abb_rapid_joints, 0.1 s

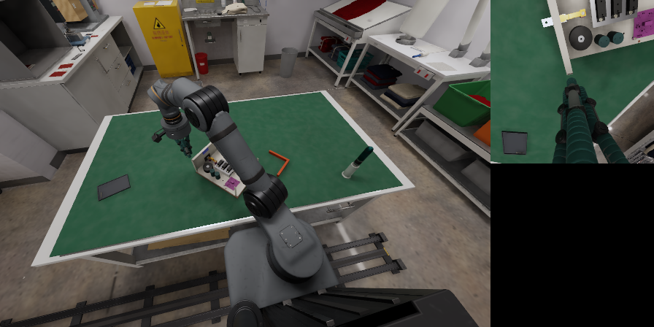R joints -18 -18 39 72 -23 81 29, 561 304 173, -1 0 -100, -28 -96 0, 9. Torso joints 700. Base. Camera 12 150 766, 58 -13 -80, -22 -98 0
MoveAbsJ [-18.0,-18.1,38.7,72.5,-23.3,81.4,28.8], vmax, fine, tool0;
g_MoveTo 9.1;
Set_torso [700.2];
Set_base [0.0,0.0,0.0];

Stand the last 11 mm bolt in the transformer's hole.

MoveAbsJ [-18.2,-18.0,39.1,72.0,-23.5,81.7,28.9], vmax, fine, tool0;
g_MoveTo 6.4;
Set_base [-1.1,-29.7,0.0];
